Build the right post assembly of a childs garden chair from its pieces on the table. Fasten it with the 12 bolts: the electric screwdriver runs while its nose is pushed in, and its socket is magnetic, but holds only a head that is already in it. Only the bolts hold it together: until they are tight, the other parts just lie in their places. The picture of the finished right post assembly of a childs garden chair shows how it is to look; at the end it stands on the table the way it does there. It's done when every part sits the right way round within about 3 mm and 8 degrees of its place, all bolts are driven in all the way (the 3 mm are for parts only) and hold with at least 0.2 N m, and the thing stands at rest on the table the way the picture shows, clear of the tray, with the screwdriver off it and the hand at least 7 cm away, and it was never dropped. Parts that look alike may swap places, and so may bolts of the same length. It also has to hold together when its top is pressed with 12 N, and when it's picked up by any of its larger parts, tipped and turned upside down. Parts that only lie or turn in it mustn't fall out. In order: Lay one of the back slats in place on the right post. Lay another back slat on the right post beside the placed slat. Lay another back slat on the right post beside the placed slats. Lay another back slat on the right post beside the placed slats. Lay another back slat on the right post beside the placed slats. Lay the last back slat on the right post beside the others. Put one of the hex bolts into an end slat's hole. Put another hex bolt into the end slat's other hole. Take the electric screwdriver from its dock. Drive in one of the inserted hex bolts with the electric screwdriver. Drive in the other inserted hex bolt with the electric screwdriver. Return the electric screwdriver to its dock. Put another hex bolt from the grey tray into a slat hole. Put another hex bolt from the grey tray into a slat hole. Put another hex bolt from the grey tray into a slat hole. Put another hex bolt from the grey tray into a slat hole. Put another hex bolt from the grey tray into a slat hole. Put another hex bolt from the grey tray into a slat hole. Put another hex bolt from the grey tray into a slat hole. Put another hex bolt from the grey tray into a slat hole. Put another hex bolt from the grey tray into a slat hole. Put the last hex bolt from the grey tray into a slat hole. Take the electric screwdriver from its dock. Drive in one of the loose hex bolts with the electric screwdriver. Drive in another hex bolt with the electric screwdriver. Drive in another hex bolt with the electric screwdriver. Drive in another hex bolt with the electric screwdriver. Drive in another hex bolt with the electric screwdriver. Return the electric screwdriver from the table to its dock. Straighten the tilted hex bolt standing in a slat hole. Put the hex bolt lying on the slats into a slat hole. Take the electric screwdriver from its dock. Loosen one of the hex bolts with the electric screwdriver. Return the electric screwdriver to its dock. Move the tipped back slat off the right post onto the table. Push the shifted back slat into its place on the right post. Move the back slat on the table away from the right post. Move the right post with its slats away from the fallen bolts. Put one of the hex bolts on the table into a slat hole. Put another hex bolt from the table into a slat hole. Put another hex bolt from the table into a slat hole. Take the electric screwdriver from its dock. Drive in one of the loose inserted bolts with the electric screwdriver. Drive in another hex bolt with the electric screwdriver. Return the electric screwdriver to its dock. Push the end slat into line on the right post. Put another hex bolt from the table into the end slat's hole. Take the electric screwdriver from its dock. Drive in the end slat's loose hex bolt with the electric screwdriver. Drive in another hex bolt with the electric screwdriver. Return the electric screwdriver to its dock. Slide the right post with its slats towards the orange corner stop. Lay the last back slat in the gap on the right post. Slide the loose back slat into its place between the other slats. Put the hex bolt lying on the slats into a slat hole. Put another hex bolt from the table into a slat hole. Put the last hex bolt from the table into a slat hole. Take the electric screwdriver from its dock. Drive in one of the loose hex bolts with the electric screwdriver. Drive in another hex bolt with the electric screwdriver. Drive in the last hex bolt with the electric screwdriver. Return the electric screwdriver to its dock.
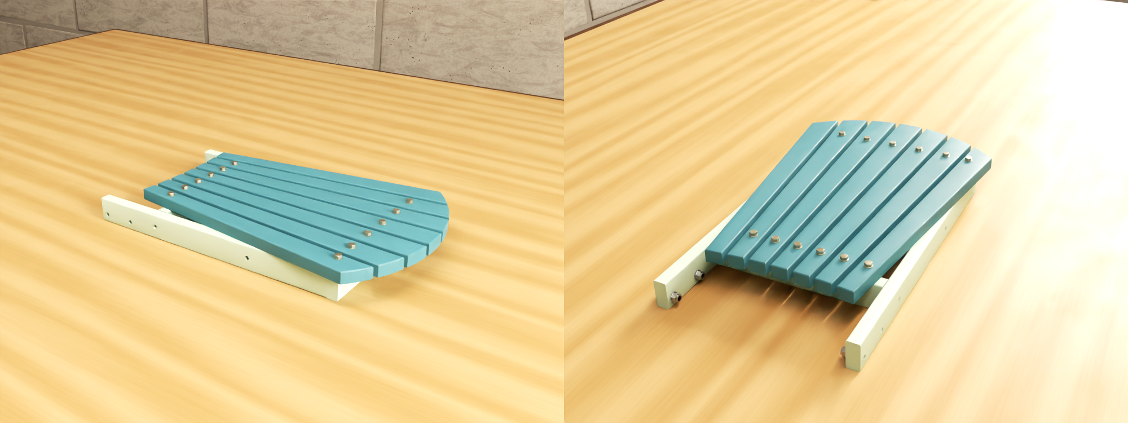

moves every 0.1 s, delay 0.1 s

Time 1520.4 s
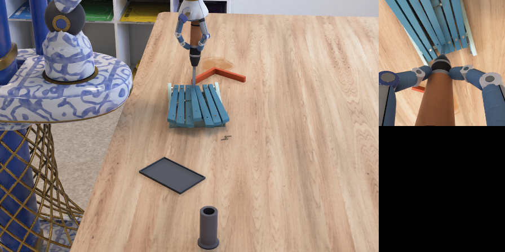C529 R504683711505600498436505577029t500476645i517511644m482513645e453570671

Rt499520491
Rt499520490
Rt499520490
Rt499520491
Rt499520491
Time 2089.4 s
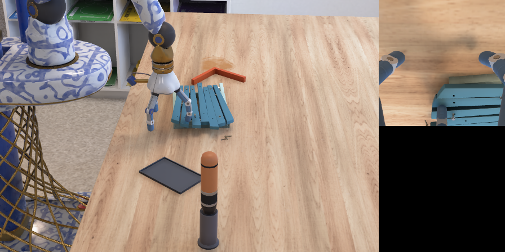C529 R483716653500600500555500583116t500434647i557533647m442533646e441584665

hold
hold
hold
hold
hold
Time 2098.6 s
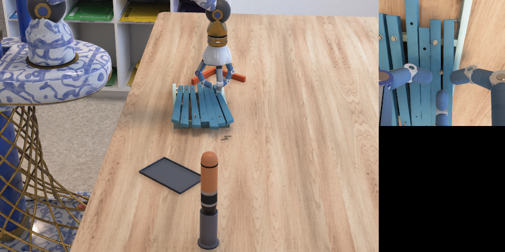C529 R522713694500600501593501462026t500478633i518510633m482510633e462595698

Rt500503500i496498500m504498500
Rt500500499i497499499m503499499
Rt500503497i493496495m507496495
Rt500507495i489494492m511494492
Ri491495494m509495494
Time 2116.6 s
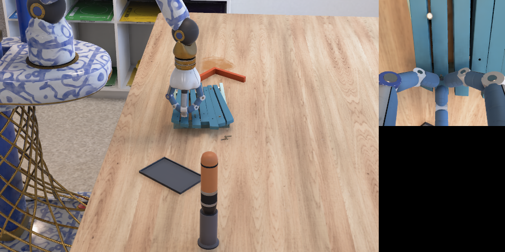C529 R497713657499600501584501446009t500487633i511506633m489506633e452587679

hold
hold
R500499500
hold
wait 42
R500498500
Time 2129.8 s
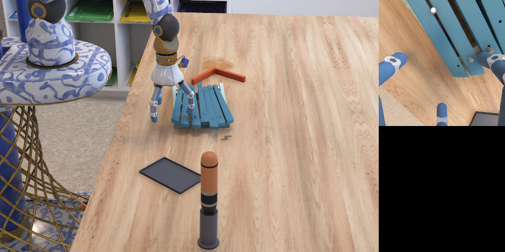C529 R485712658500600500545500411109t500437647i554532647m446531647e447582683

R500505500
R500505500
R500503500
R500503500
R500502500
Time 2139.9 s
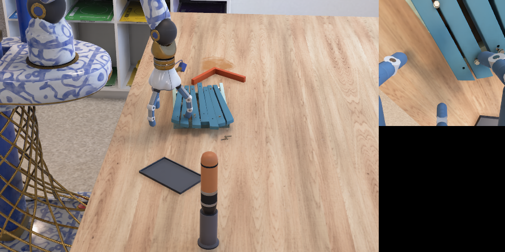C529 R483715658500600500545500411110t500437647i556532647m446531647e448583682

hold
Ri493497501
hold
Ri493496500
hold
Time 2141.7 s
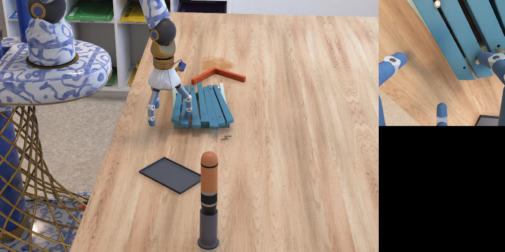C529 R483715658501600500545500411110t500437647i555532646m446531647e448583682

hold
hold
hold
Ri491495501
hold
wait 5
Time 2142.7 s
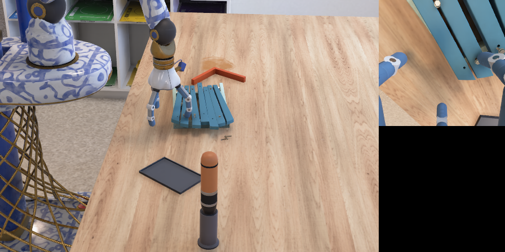C529 R483715658501600500545500411110t500437647i555532646m446531647e448583682

hold
hold
hold
Ri490495501
hold
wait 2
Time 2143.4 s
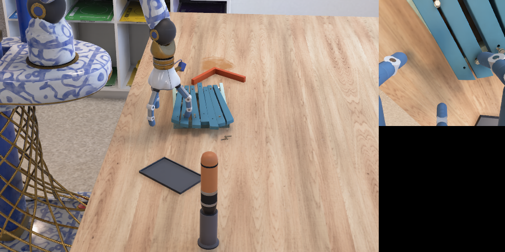C529 R483715658501600500545500411110t500437647i555532646m446531647e448583682

hold
hold
hold
hold
hold
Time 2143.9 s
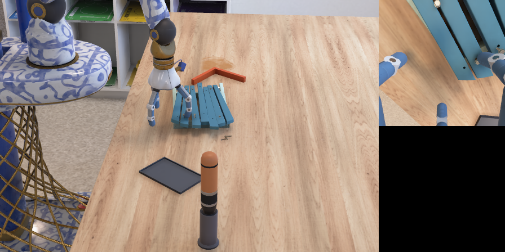C529 R483715658501600500545500411110t500437647i555532646m446531647e448583682

Ri490494501
hold
hold
hold
hold
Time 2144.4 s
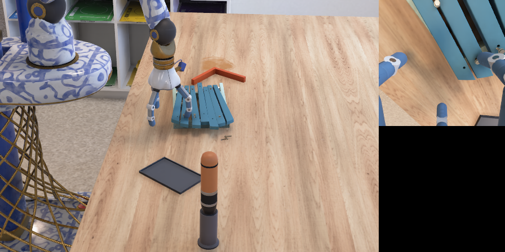C529 R483715658501600500545500411110t500437647i555532646m446531647e448583682

hold
hold
Ri489494502
hold
Ri489494501
hold
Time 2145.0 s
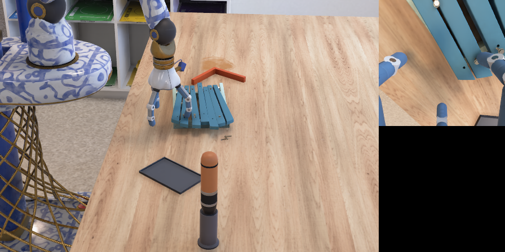C529 R483715658501600500545500411109t500437647i554531647m446531647e448582682

hold
Ri492496501
hold
Ri493496501
hold
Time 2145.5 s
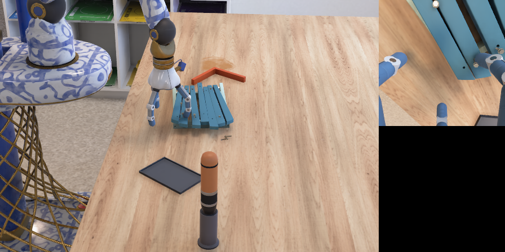C529 R483715658501600500545500411108t500437647i552530647m446531647e448582682

Ri494497501
Ri494497500
Ri495497500
hold
hold
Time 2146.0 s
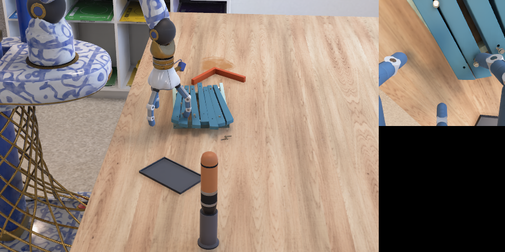C529 R483715658501600500545500410108t500437647i553530647m446531647e448582682

Ri496498501
hold
hold
Ri496498501
hold
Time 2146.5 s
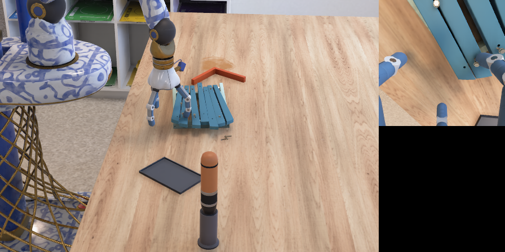C529 R482715658501600500545500410108t500437647i553531647m446531647e448582682

Ri497498501
Ri497498500
Ri497499500
hold
Ri498499501
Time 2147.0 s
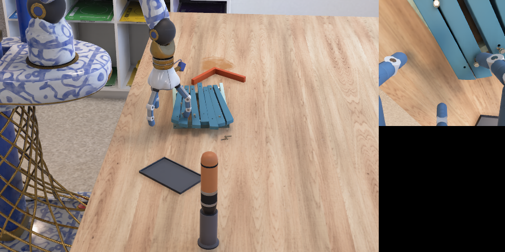C529 R482715658501600500545500410109t500437647i553531647m446531647e448582682

hold
hold
Ri498499500
hold
hold
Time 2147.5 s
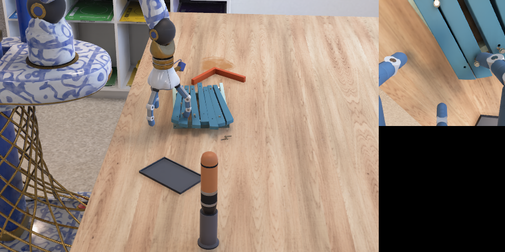C529 R482715658501600500545500410109t500437647i554531647m446531647e448582682

hold
Ri499499501
hold
hold
hold
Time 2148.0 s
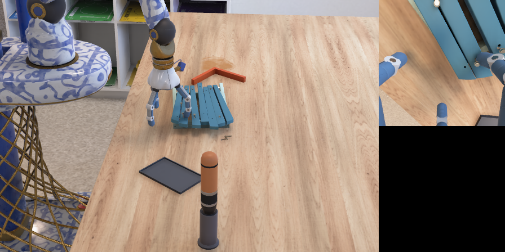C529 R482715658501600500545500410109t500437647i554531647m446531647e448582682

Ri499499500
hold
hold
hold
hold
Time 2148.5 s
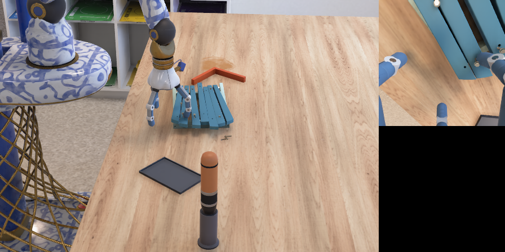C529 R482715658501600500545500410109t500437647i554531646m446531647e448582682

hold
hold
hold
hold
hold
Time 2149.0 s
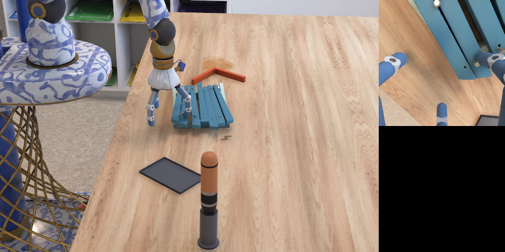C529 R482715658500600500545500410109t500437647i554531646m446531647e448582682

hold
hold
hold
Ri499500501
hold
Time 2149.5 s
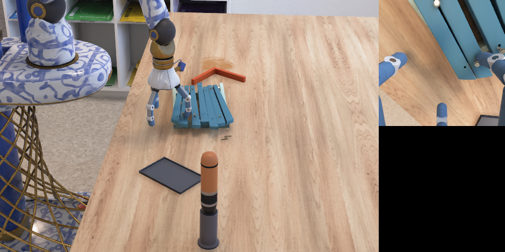C529 R482715658500600500545500410109t500437647i554531646m446531647e448582682

hold
hold
hold
hold
hold
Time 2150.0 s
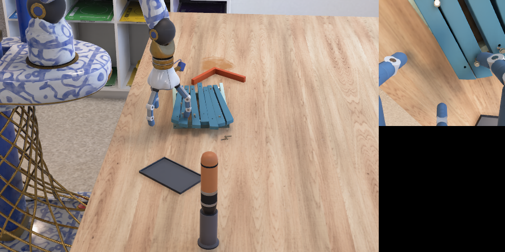C529 R482715658501600500545500411109t500437647i554532647m446531647e448582682

hold
hold
Ri500499500
hold
hold
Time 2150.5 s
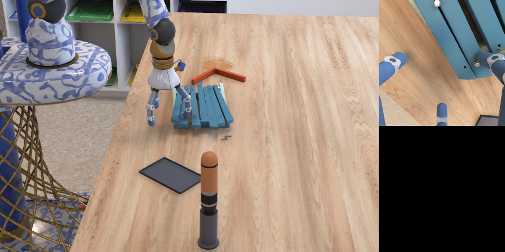C529 R482715658501600500545500410109t500437647i554532647m446531647e448582682

hold
hold
hold
hold
hold
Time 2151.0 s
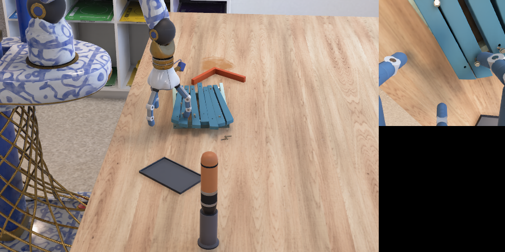C529 R482715658501600500545500410110t500437647i555531647m446531647e448582682

hold
hold
hold
hold
hold
hold
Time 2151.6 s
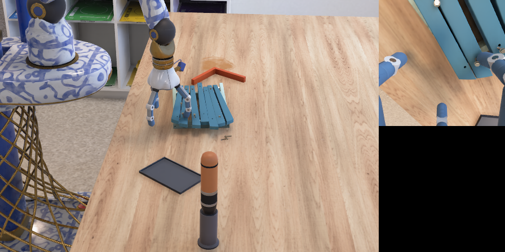C529 R482715658501600500545500410110t500437647i555531647m446531647e448582682

hold
hold
hold
hold
hold
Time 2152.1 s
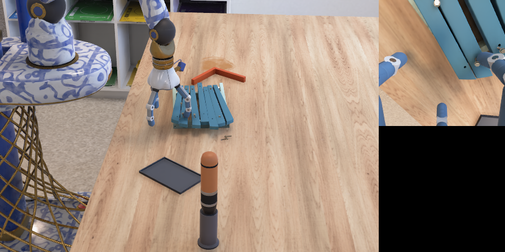C529 R482715658501600500545500410110t500437647i555531647m446531647e448582682

hold
Ri499500500
hold
hold
hold
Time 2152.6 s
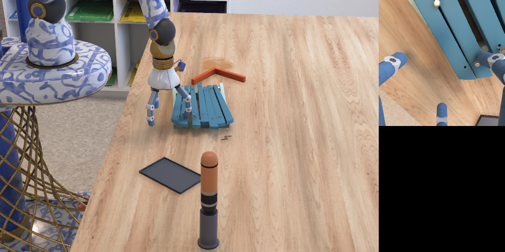C529 R482715658500600500545500410110t500437647i555532646m446531647e448582682

Ri499499500
hold
R500500500
hold
R501499500
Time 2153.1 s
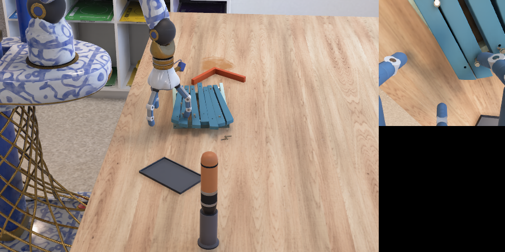C529 R482715658500600500545500411110t500437647i555532646m446531647e448583682

R502499500
R502498499
R502497499
R501495500i500500501
R501492500i501500500
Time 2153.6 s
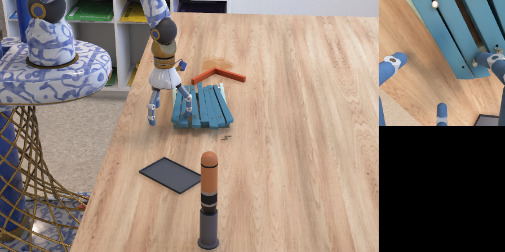C529 R483714658500600500545500411109t500437647i554531646m446531647e448582682

R500488500
R500483500
R500480500
R501482500
R501487500
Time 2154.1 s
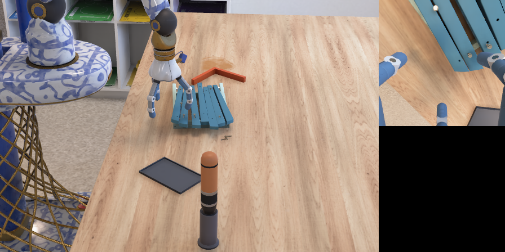C529 R483707658500600500545500410110t500437647i555531646m446531647e443579685

R500494500
hold
hold
hold
hold
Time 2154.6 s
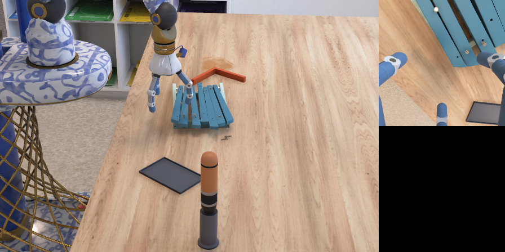C529 R483704658500600500545500411110t500437647i555531646m446531647e441577686

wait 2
Rt500498500i501501500m499501500
Rt500493501i505504501m494503501
Rt500488501i511507501m488506501
Rt500484500i514508500m486508500
Rt500490499m490506499
Rt500493499i505503499
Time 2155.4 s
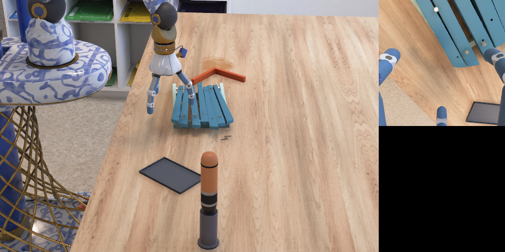C529 R483704658500600500545500411136t500424648i566538647m434538648e441577686

Rt500497499
Rt500499500
hold
hold
Rt500503500i497498500m502499500
R502502502500500501500t500505500i495497500m504498500
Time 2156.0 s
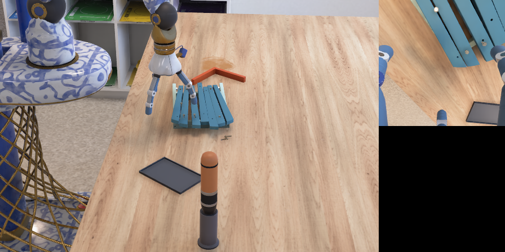C529 R483704658500600500545500411142t500418647i571541646m430541647e441577686

R504505504t500507500i494496500m506497500
R505508506500500501500t500510500m508495500
R505509507500500502500t500510500i494497500m505497500
R506509507t500508499i491495500m507496499
R507509506501500501500t500506499i490494500m509495499
